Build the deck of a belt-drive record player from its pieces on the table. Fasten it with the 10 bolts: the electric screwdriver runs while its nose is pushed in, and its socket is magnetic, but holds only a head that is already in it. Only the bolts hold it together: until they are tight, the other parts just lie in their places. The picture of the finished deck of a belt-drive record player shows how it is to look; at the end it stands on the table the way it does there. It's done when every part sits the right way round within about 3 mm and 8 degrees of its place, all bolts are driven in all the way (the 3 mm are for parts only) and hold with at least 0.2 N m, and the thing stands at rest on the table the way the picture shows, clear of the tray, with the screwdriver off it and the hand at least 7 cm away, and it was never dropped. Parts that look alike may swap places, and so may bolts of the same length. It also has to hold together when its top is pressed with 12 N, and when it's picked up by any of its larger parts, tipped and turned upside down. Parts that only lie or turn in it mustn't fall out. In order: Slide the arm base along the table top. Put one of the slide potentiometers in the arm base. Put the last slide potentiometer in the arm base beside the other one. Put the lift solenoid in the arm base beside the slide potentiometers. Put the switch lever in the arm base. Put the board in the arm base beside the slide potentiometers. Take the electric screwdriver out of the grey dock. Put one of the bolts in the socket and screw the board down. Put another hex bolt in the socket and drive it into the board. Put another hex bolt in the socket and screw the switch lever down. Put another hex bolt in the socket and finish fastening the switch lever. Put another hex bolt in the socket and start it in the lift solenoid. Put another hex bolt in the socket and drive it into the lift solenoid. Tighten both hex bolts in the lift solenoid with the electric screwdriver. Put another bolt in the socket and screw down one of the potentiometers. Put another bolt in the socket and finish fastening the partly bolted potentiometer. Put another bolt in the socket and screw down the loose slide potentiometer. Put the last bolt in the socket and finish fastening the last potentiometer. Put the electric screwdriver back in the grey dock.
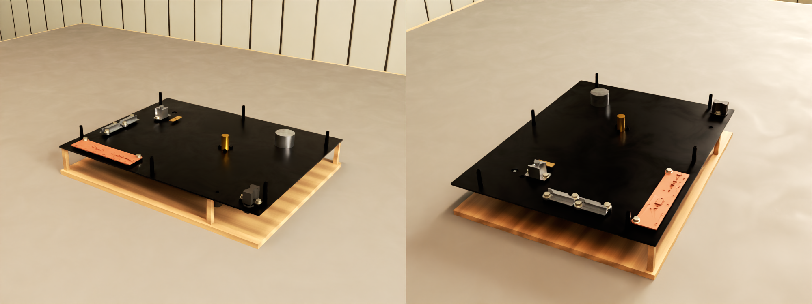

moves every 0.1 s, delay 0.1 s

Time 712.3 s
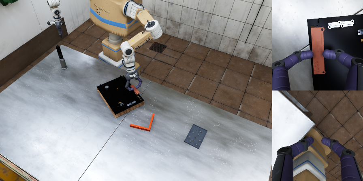C548 R339792673493600504482495598015t500484646i500516647e327698715 L501795514517594470413500451016t500518630i500484630e530704557

L504520496
L500514500
L499505502
L500501502499500500500
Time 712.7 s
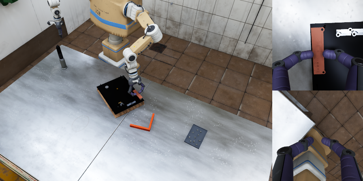C548 R339792673493600504482495598015t500484646i500516647e327698715 L503802511518594470414500448016t500518630i500484630e529707556

hold
hold
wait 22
Lt500495498
hold
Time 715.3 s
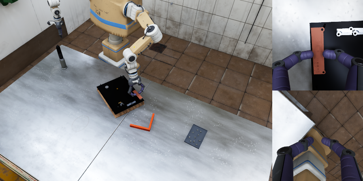C548 R339792673493600504482495598015t500484646i500516647e327698715 L503803512518593470414500448016t500518630i500484630e529707556

hold
hold
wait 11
Lt500495497
hold
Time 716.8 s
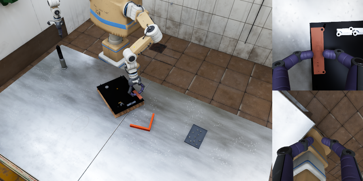C548 R339792673493600504482495598015t500484646i500516647e327698715 L503803512518593470414500448016t500518630i500484630e529707556

hold
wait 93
Li500507497
hold
hold
